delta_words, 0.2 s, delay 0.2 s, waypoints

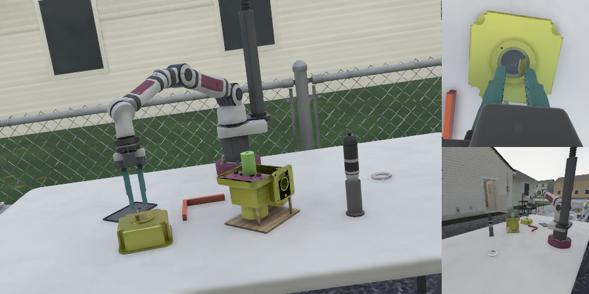R -275 392 1169, 4 99 -16, -98 1 -18, 22. Camera 1258, -3 23 97, 99 14 0

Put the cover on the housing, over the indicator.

R left 6 down 4 near 2 cw 2
